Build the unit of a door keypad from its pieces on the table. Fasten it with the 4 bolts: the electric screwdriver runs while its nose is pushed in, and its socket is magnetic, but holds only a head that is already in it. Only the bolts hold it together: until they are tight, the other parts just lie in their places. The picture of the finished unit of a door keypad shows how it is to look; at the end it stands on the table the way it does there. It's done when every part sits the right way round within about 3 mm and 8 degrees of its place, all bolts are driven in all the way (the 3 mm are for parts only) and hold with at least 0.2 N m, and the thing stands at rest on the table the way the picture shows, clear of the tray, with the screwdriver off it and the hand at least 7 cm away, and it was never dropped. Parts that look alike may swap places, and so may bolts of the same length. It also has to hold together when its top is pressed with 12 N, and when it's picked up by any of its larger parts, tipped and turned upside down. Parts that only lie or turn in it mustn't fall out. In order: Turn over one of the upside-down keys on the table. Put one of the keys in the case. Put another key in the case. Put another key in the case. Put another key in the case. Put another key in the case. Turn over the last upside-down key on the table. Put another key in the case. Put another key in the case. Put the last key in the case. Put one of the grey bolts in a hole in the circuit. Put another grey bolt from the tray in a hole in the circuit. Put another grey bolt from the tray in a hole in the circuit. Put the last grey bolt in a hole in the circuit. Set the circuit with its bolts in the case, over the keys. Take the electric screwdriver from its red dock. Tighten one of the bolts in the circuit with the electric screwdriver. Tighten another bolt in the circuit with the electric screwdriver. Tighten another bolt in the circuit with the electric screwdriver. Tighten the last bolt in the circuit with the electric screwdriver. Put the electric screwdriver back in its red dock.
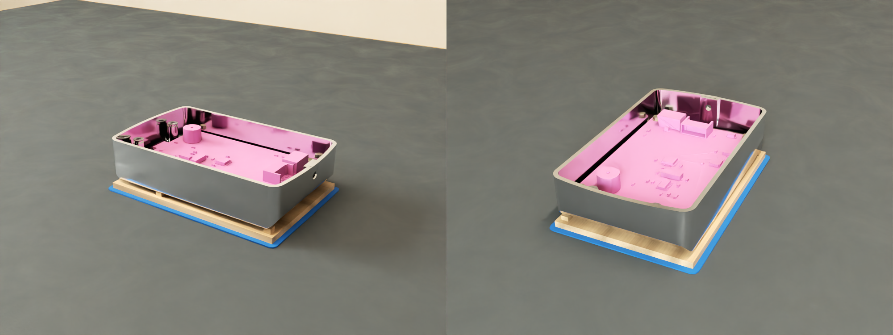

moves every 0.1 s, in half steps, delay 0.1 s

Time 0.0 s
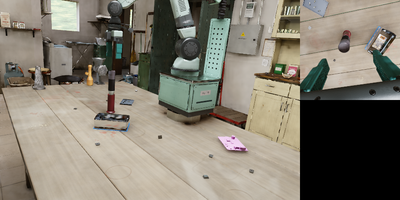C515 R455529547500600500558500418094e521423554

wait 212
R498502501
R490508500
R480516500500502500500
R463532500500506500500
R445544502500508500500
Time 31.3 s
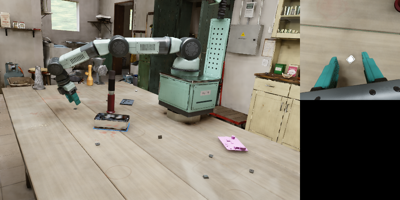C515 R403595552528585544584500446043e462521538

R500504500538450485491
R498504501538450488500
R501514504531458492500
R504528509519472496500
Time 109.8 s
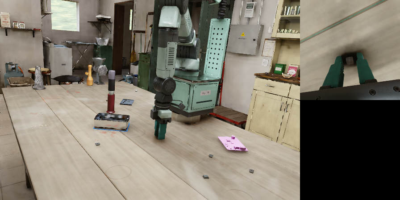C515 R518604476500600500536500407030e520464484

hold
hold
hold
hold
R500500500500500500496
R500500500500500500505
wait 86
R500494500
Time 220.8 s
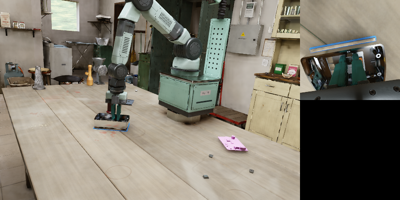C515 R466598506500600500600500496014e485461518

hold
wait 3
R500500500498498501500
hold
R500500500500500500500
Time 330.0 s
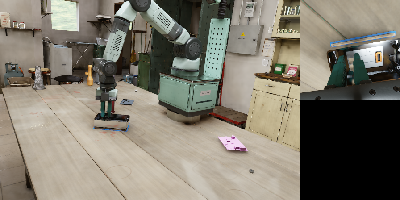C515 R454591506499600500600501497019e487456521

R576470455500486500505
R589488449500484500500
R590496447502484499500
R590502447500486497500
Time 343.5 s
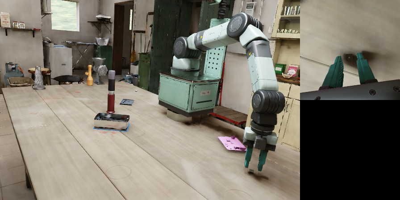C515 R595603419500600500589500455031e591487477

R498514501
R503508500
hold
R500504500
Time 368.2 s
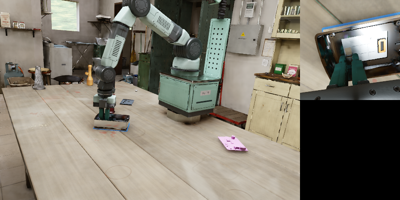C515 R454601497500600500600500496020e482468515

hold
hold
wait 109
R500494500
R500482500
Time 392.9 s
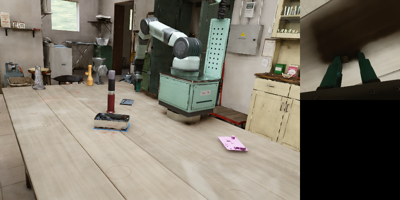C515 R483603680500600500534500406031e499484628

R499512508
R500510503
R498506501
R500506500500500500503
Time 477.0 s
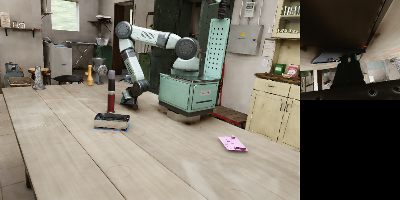C515 R465602598451559565420500440006e466495586

R501470494
R506450481499502498500e512446496
R511440460495504496500
R518448433491508494500
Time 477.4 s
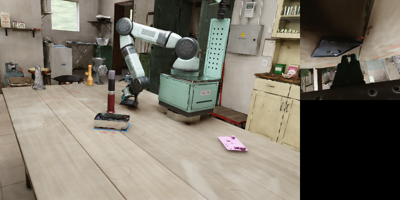C515 R466592594453560564419500441006e468485585

R526464410490510493500e499458451
R530474402489512491500
R532476401487512492500e498476450
R532478401487512492500
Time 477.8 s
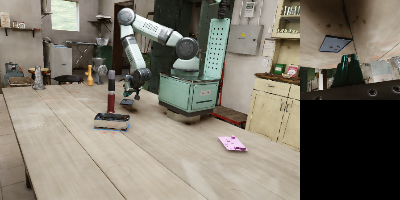C515 R471586576461567563415500447006e467477574

R535482401487512492500e498486450
R536486400486512491500
R541488399484514492500e498496452
R542492404484514492500
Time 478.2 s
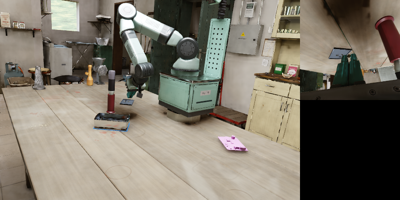C515 R479582555470576558411500454006e467475563

R544496404483514493500e496508456
R546498406483514493500
R548498406481514491500e495514459
R548500406480516492500
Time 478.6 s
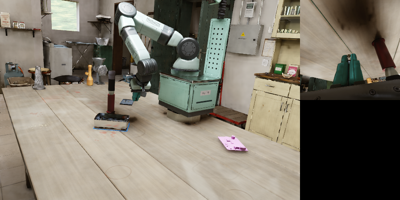C515 R490581532481585550406500465006e466476553

R549500411481516494500e496518461
R556500410481516494500
R562500418478516494500e500518458
R573500423478516494500
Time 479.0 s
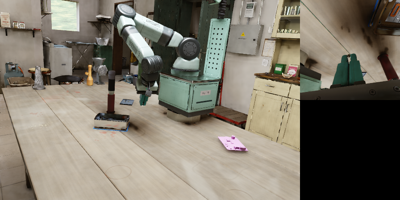C515 R500581515489591540403500475006e466480543

R581500427478516494500e504518450
R585498434478516496500
R590498440478516496500e511516443
R594498450478516496500
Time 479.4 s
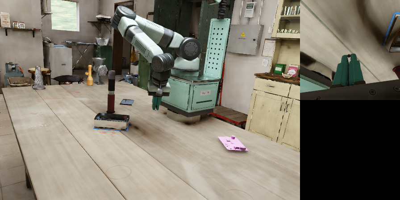C515 R517580500496597526401499487006e468483531

R597498457479516498500e521516433
R599500466479516498500
R604500470479516498500e535516416
R606502473480514500500
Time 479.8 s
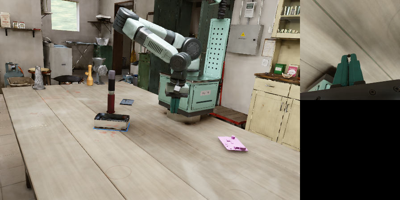C515 R541580491500600509400500500006e474486515

R609504476480514500500e560524398
R605508481480514500500
R606510486481514501500e584534398
R603514490481514501500
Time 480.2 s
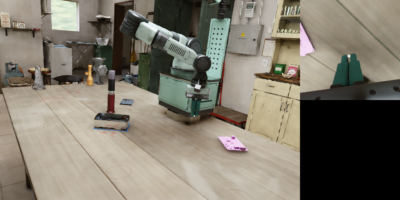C515 R561581487499600496400500508006e489491493

R606514493481514501500
R602516498484514502500e619540415
R600518502484514502500
R604518504482514503500
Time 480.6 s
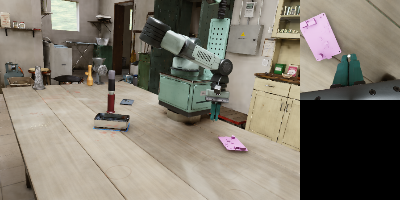C515 R586585486497598483402500520006e514499474

R601520504484512504500e643538449
R591526503487510502500
R574534504488508501500
R538534502
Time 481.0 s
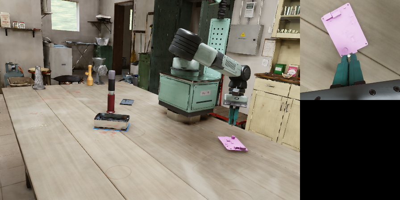C515 R605591486492596473404500527006e541507466

R511530502498502501500
hold
R500504500
hold
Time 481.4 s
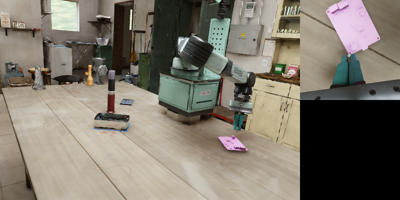C515 R606594486492596472404500528006e544510466

hold
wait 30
R500506500
R500518500
R499528498
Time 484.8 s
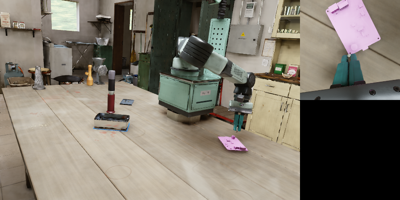C515 R606597486492596473404500528006e544511466

R499530498
R497522500e498522501
R500510500
R500502500
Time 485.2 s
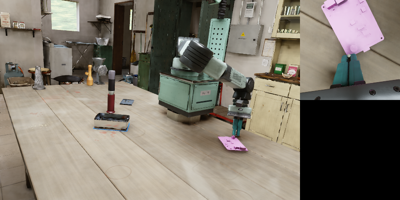C515 R606601486492596472404500528006e544515466

R500500500
hold
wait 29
R500500500499500498500
hold
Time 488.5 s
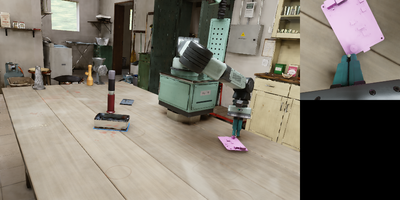C515 R606601486492596472404500528006e544515466

R500502500
R502504499
R502506499
R500506500
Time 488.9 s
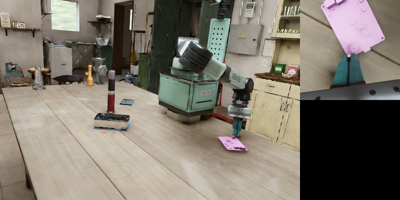C515 R606601486492596472404501528006e544515466

R498504501
R498504501
hold
hold
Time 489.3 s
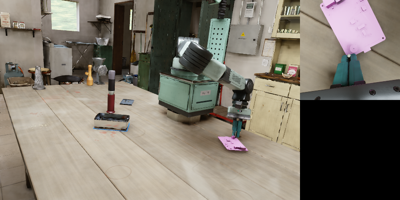C515 R606602486492596472404501528006e544516466

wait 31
R500502500
R500504500
hold
R500500500500500500504
hold
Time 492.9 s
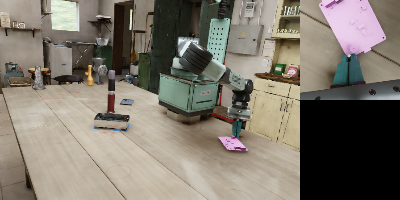C515 R606603486492596472404501528006e544516466

hold
hold
hold
hold
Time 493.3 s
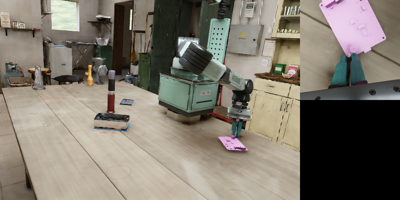C515 R606603486492596472404501528010e544516466

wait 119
R500498500
R500484500
R500466500
R500442497
R501420494
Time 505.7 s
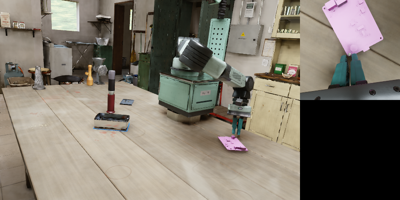C515 R606596486492596472404501528010e543511466

R498404497e481434504
R494398495
R484402482500496500500e456432514
R474412464502494499500
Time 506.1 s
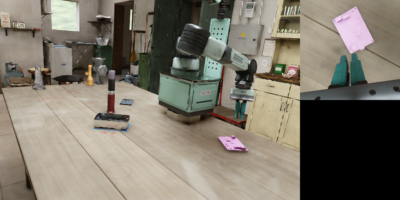C515 R604572483493596472404501526010e538496468

R461436442503492500500
R449462426503488500500e406474530
R443482418503486500500
R441494414502486499500e411504534
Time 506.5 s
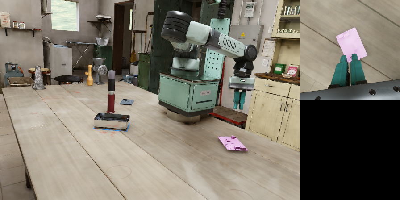C515 R594565470495596473402500519010e519489474

R441500414502488499500
R439500416502488499500e433508533
R433500420503486500500
R426500428503484500500e436510538
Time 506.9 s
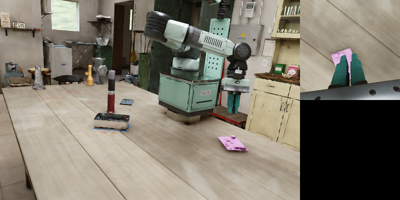C515 R581565452498597475400501510010e504490482

R415500436500484500500
R406500444502484499500e433512548
R404500458503482500500
R403500471503482500500
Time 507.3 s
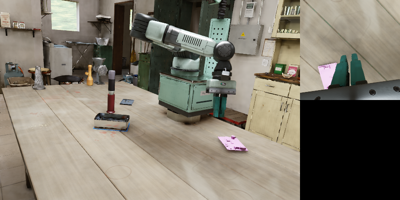C515 R562565440501597477400501497010e490492492

R398500482503484500500e442508559
R395502491503484500500
R394504500503484500500
R391504507501484502500e449510569
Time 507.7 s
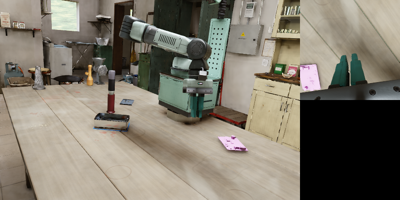C515 R536565438504598479401501484010e478493505

R394502514501486502500
R395500521503486500500
R395498526503486500500e462506574
R398500529503486500500
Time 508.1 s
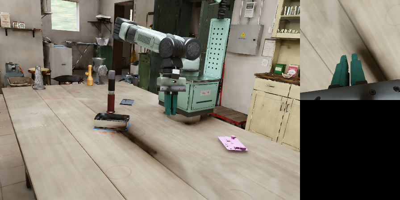C515 R514566443506598481404501474010e469495521

R401500534504486502500
R399498538502486503500e476508569
R402496541501486502500
R404498544503486500500
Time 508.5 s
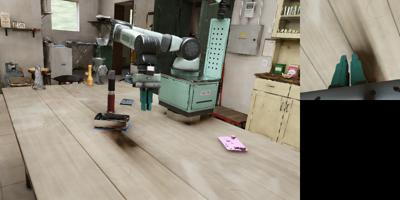C515 R495565451507598483406500465010e463497536

R407500549504486502500e486506567
R409502555504484502500
R414500559503484500500
R418498564501486502500e495504568
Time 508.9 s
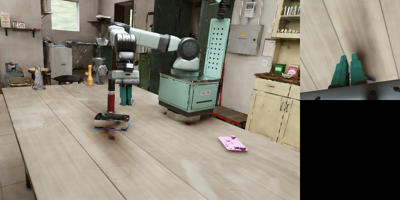C515 R476565462508599487411501454010e461497551

R423500568502486503500
R425500571504484502500e499506564
R429500576504484502500
R434502579501486502500
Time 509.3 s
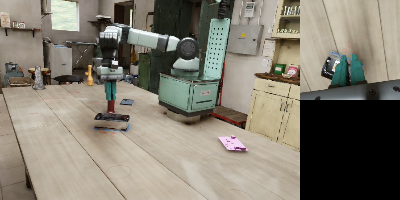C515 R458565480507599489417500444010e461498565

R437500584501486502500e509504570
R443498588504486502500
R447500590504486502500
R447502597504486502500e519504570
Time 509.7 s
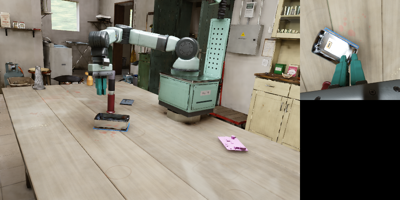C515 R446565499507599492424500435010e463498580

R451504597501486502500
R456504593501486502500
R460502595502486503500e524502561
R461500597502486503500
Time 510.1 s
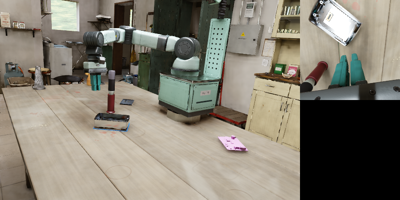C515 R438566517507600493430500428010e468499595

R465502599503486500500
R472504601504486502504e532502558
R480500603502486503500
R489496604502484503500
